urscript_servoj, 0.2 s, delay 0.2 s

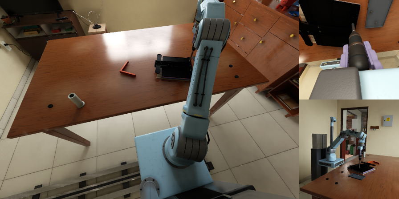R joints 25 47 -4 52 -27 98 -58, 638 -293 208, -1 0 -100, 0 -100 0, 32. Torso joints 410. Base. Camera 8 168 624, 52 -13 -84, -24 -97 0
servoj([0.4406, 0.8194, -0.0665, 0.9037, -0.4794, 1.7098, -1.0122])
rq_move(140)
set_torso([0.410])
set_base([0.000, 0.000, 0.0000])

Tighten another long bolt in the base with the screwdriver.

servoj([0.4406, 0.8221, -0.0642, 0.9310, -0.4656, 1.6711, -0.9939])
rq_move(255)
